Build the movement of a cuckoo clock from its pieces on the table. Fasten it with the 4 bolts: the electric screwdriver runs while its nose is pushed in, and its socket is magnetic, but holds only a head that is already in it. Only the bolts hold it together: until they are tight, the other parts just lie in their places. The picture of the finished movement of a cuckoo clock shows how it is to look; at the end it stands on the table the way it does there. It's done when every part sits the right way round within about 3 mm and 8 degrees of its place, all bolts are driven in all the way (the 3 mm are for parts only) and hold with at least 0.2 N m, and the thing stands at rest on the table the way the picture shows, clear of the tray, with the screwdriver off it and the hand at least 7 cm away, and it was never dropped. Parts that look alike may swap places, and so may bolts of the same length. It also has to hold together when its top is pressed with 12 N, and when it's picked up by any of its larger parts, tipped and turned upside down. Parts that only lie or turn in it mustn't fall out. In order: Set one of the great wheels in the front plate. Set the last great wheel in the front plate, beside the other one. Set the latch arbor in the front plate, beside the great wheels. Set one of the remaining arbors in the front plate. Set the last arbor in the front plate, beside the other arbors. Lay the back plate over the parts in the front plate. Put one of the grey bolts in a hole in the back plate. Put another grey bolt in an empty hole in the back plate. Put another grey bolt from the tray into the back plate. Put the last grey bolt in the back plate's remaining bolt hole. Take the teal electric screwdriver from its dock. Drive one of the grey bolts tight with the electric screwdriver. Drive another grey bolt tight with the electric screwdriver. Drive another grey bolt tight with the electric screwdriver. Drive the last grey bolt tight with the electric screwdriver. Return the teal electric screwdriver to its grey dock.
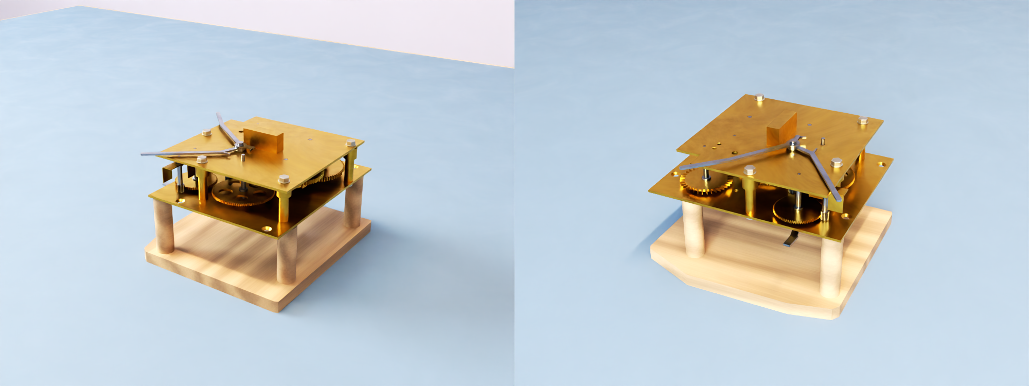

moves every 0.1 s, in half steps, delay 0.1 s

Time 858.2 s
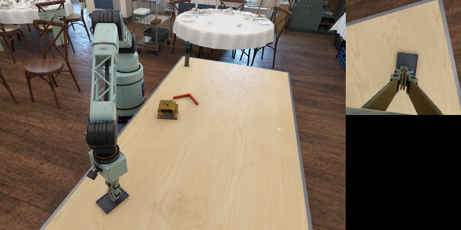C536 R443708392498600500428499569000e435567494

R500496500500500500514
R497476500500500500512
R492454494
R472440476
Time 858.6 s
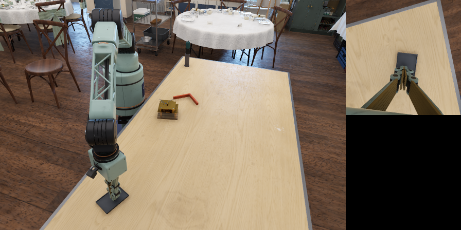C536 R443703392498600499428499569013e434564496

R451446460
R438474450
R439506449
R454534460
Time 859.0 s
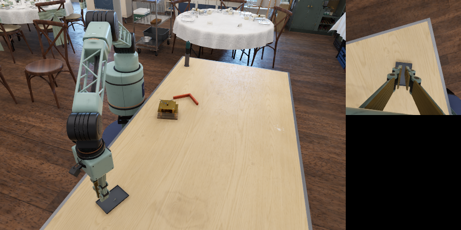C536 R431697382499600500428499569012e427571492

R474538475
R490526488497500500500
hold
R498500501
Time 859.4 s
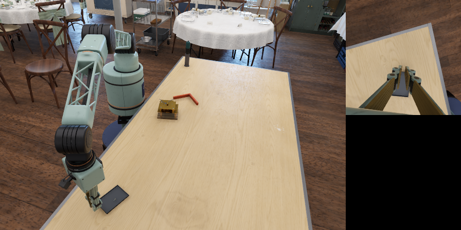C536 R427702379499600500428499569012e425578489

hold
hold
hold
hold
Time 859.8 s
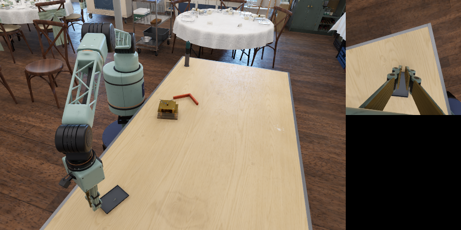C536 R427702379499600500428500569012e425577489

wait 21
R500498500
R500484500500494500500
R501468502500486500500
R504462505500472500500
R507470505500460500503
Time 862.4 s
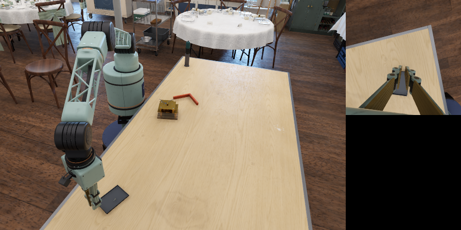C536 R427697379499600499423500563012e425574491

R509478508500448500500
R512478511501440502500
R516482513501438502496
R519488513500438500500
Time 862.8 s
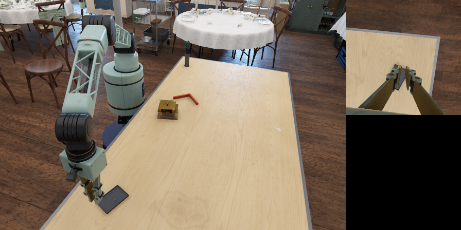C536 R429692381499600499404499527015e427569493

R518494516502438499500
R517492517502438499500
R517496514500436500500
R516498516501436502500
